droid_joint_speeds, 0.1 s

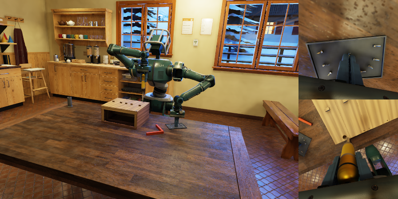R joints 125 22 -97 115 -58 84 101, 317 -30 1093, 0 0 -100, -21 -98 0, 31. L joints 81 60 -113 110 -106 63 69, 387 285 775, 0 0 -100, 25 -97 0, 2. Torso joints 382. Base. Camera 1799 502 1369, -92 -29 -27, -32 95 5

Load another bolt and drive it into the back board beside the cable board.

[0.00, -0.02, 0.00, -0.02, 0.00, 0.00, 0.00, 1.00, 0.00, 0.00, 0.00, 0.00, 0.00, 0.00, 0.00, 1.00, 0.000, 0.000, 0.000, 0.00]
